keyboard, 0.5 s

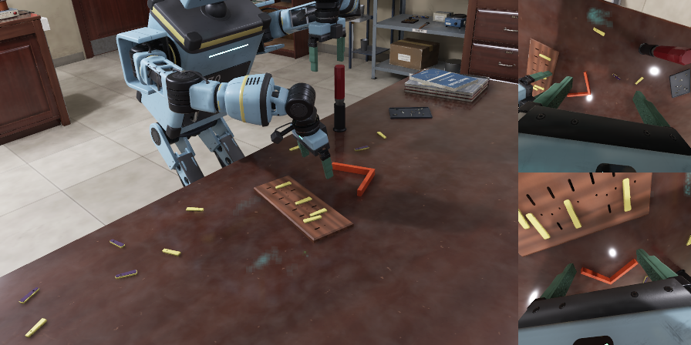R 105 630 1179, 19 96 23, -45 -12 89, 110. L 170 428 1434, 0 100 0, 73 0 69, 110. Base. Camera 731, -4 48 88, 100 8 0

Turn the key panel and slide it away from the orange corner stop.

R> a23 r17 s41 k11 q2 j9
